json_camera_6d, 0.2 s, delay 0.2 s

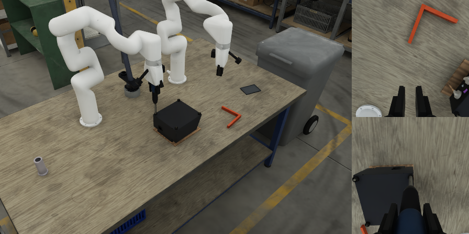R -106 -142 1539, -1 77 64, -66 -49 57, 34. L 245 -257 1708, -1 77 64, -34 60 -73, 14. Camera 1172, 1 -76 -65
{"right": {"position": [-0.106, -0.142, 1.539], "rotation": [-0.752, 0.418, -0.509, -0.659, -0.486, 0.574], "gripper": 0.034}, "left": {"position": [0.245, -0.257, 1.708], "rotation": [0.940, 0.222, -0.260, -0.342, 0.597, -0.725], "gripper": 0.014}}

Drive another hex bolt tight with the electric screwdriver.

{"right": {"position": [-0.106, -0.140, 1.541], "rotation": [-0.753, 0.420, -0.506, -0.658, -0.486, 0.575], "gripper": 0.000}, "left": {"position": [0.245, -0.257, 1.708], "rotation": [0.940, 0.222, -0.260, -0.341, 0.598, -0.725], "gripper": 0.014}}
